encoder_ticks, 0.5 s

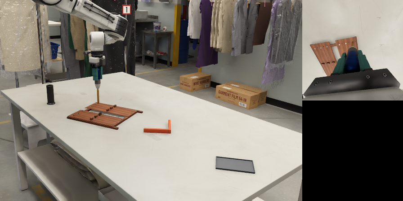R joints 1 66 -97 68 -111 76 -44, 742 335 171, 0 -1 -100, 90 43 -1, 34. Torso joints 605. Base. Camera -189 -1248 644, 61 72 -32, 77 -64 3
2063,2798,949,2822,789,2911,1542,34,605,0,0,2048

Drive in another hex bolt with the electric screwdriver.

2065,2793,946,2821,786,2905,1541,0,605,0,0,2048
